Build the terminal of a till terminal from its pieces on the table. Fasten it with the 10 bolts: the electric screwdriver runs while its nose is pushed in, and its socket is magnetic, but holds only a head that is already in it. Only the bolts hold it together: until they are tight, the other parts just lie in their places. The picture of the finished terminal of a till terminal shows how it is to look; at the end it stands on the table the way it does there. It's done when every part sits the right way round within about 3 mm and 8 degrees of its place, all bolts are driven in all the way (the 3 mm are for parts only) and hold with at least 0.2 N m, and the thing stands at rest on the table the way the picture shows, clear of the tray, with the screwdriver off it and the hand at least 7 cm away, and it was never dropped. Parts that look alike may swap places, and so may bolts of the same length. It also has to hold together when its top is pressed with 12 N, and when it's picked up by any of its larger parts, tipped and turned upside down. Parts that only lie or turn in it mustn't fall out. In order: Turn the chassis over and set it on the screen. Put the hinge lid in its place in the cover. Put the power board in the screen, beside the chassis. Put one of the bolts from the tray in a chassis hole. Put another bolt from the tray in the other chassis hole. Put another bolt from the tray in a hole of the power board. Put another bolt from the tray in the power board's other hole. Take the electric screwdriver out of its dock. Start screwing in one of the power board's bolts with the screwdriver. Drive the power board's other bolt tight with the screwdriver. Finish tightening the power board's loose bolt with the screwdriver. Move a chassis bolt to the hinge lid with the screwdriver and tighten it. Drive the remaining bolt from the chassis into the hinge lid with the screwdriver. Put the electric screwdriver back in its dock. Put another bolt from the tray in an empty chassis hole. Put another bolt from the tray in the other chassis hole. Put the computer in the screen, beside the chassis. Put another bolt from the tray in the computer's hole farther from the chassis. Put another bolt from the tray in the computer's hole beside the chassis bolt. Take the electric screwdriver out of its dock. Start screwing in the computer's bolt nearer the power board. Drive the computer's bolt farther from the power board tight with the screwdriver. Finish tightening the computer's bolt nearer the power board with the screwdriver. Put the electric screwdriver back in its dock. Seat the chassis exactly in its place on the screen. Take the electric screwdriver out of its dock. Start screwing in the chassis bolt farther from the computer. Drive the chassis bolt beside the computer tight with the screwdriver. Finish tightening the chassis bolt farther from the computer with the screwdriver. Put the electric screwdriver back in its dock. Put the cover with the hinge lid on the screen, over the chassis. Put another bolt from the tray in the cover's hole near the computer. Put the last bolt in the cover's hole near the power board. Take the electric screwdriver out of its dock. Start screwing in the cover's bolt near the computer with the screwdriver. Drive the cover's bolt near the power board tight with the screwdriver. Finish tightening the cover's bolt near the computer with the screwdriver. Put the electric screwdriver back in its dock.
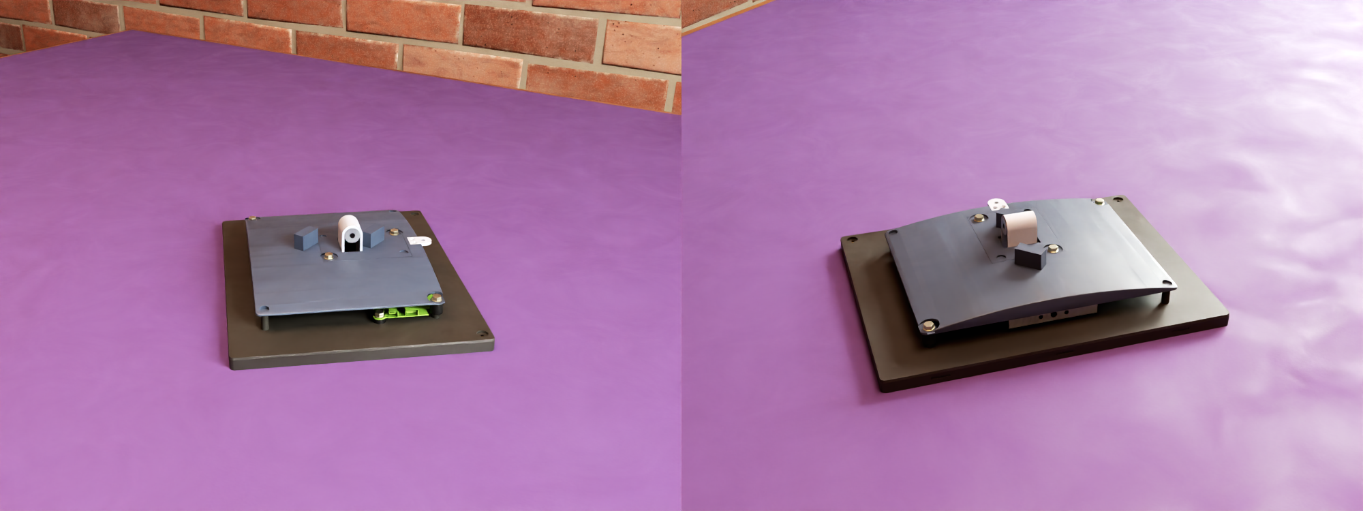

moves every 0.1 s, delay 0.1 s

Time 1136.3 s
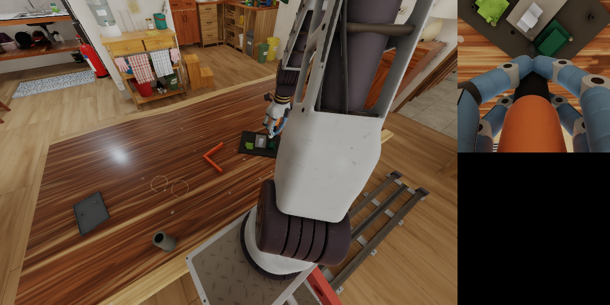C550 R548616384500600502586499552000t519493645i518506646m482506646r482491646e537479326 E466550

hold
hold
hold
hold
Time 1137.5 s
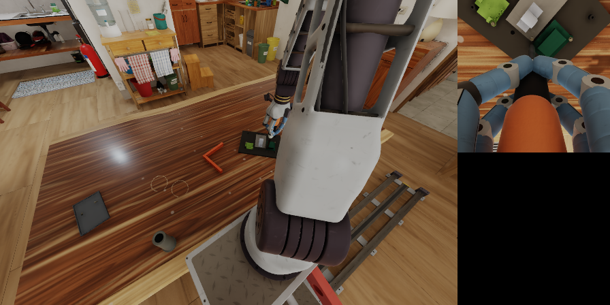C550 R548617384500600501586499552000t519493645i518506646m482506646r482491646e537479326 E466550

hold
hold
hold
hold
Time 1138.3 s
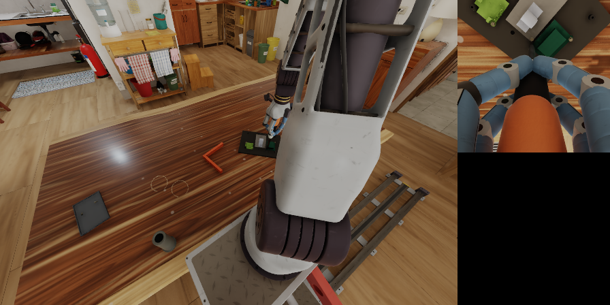C550 R548617384500600501586499552000t519493645i518506646m482506646r482491646e537480326 E466550

hold
hold
hold
hold
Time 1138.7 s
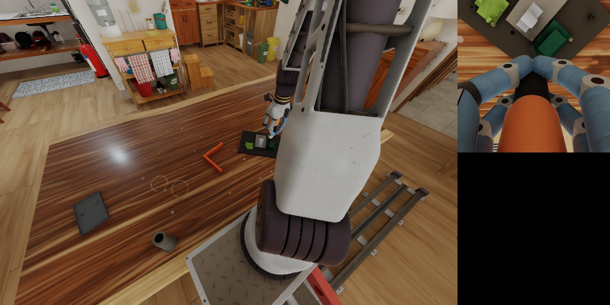C550 R548617384500600501586499552000t519493645i518506646m482506646r482490646e537480326 E466550

hold
hold
hold
hold
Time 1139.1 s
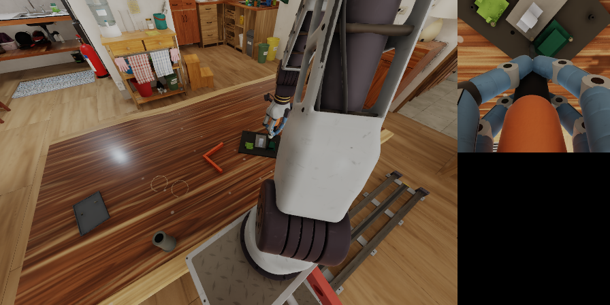C550 R548617384500600501586499552000t519493645i518506646m482506646r482490646e537480326 E466550

hold
hold
R500501499
R500500499
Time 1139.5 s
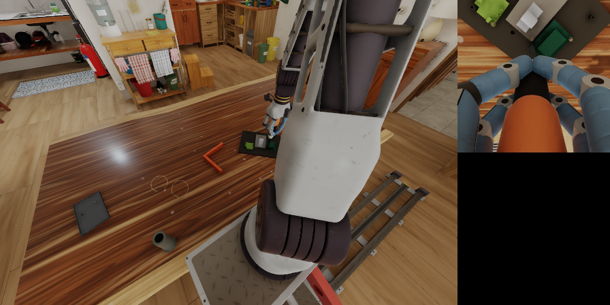C550 R548617384500600501586499552000t519493645i518506646m482506646r482490646e537480326 E466550

hold
hold
hold
hold
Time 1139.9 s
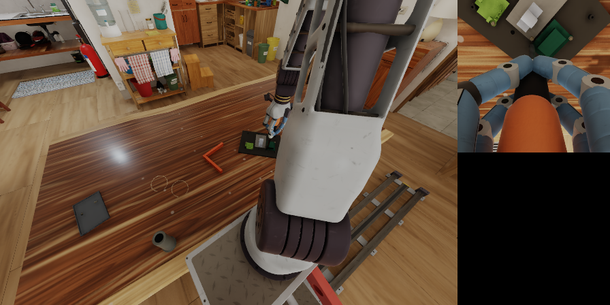C550 R548616384500600502586499552000t519493645i518506646m482506646r482491646e537479326 E466550

hold
hold
hold
hold
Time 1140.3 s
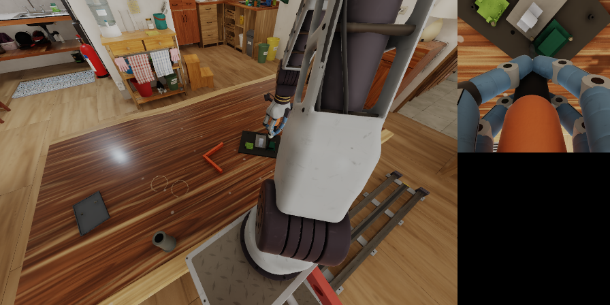C550 R548616384500600502586499552000t519493645i518506646m482506646r482491646e537479326 E466550

R499501500
R497501501499500498500
R495501503497500496500
R493501507494500495500
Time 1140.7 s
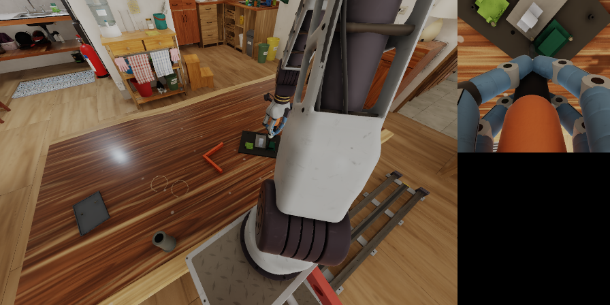C550 R548616384502600501586498552000t519493645i518506646m482506646r482491646e536480326 E466550

R491502510492500493500
R488503512491500491500
R487504513490500490500
R487505513490500490500
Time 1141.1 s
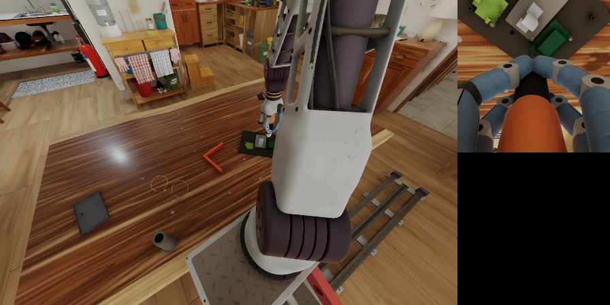C550 R544617387511599491585495552000t519493645i518506646m482506646r482491646e532483332 E466550

R487506512491500490500
R488507511492500491500
R490507509493500492500
R493506506495500495500
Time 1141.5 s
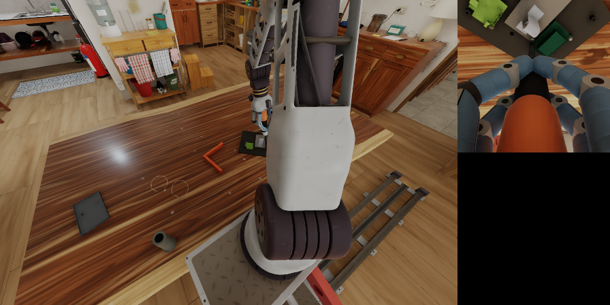C550 R539618392527593476584489553000t519493645i518506646m482506646r482491646e524492344 E466550

R495504504497500497500
R496500503
R496495502
R496489503
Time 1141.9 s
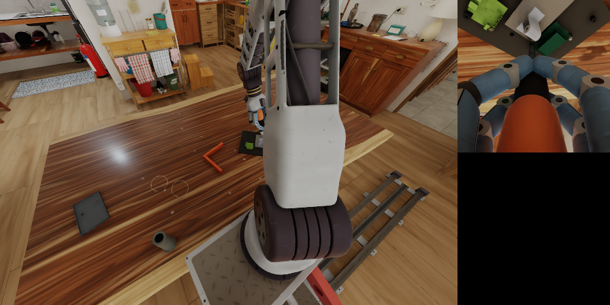C550 R537619394532591472584488554000t519493645i518506646m482506646r482491646e522494346 E466550

R496485504
R497486504
R498490503
R499495502
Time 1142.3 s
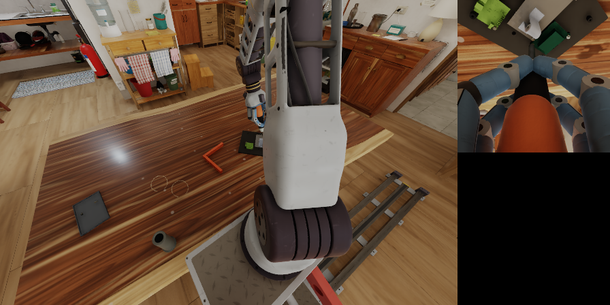C550 R536614395531591472584488553000t519493645i518506646m482505646r482491646e522492344 E466550

hold
hold
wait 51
R504498503
R509497505
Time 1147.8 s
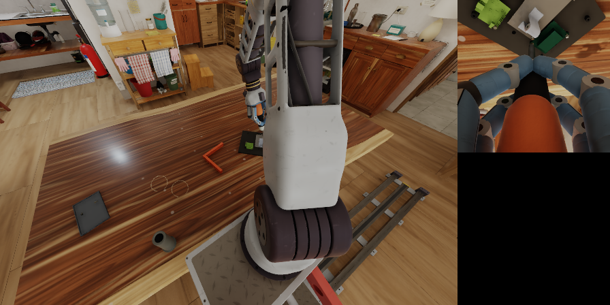C550 R536613395531591472584488553000t519493645i518506646m482505646r482491646e522492344 E466550

R511497505499499501500
R510497503499498503500
R512496504498494507500
R516494504498490512500
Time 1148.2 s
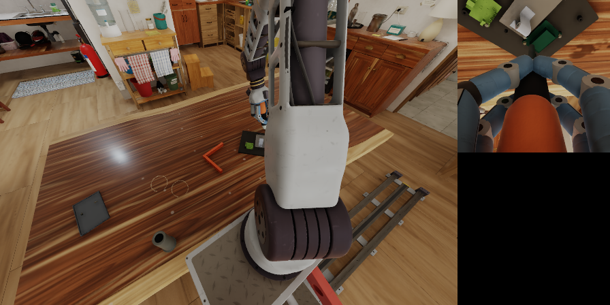C550 R541612398527592472582493557000t519493645i518506646m482505646r482491646e526492345 E466550

R521494504498485518500
R525494502499480522500
R527495499502477524500
R527495496505475524500
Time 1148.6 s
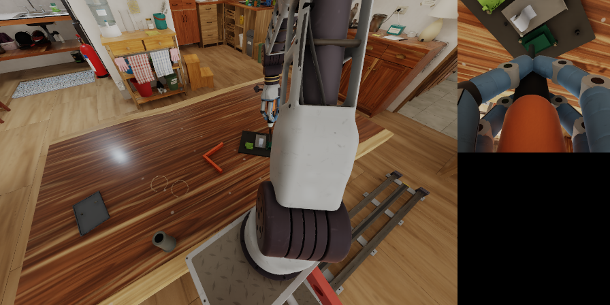C550 R550611398507597475563515576000t519493645i518506646m482505646r482491646e536490342 E466550

R526496492508475522500
R525497490511475520500
R523498487515475517500
R520498487517476513500
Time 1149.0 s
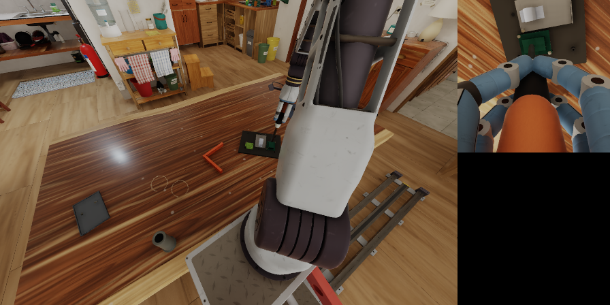C550 R560610395484598489526515595000t519493645i518506646m482505646r482491646e547486334 E466550

R516499486518477509500
R513499486519478506500
R510500485520478502500
R507500485520479498500
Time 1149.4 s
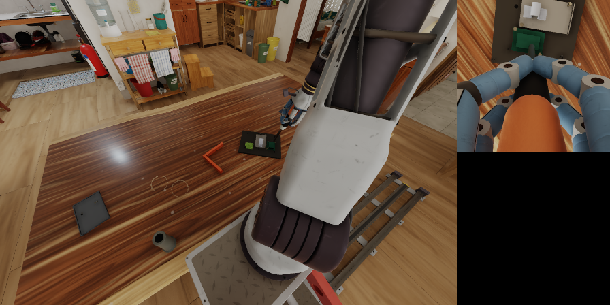C550 R565610389475596509494489599000t519493645i518506646m482505646r482491646e552482325 E466550

R503500486519480495500
R501500487518481493500
R499501488516483490500
R499502491513485489500
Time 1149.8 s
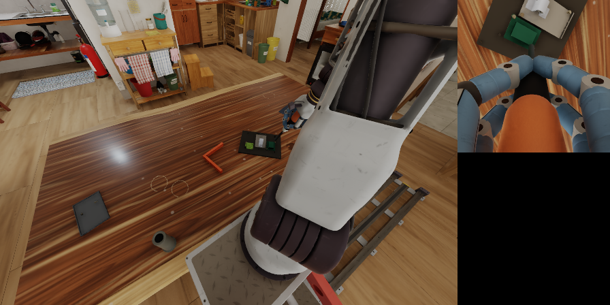C550 R566610385480594528466467588000t519493645i518506646m482505646r482491646e551477316 E466550

R499502495508488491500m500485492
R501502498505492493500
R503501500
R505503502501498498500
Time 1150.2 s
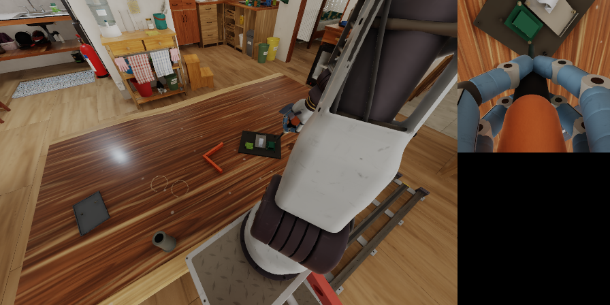C550 R566611384485593534453463580000t520493645i518506646m482505646r482491646e549476314 E466550

R505506503
R502508502
R501506501
R500502500
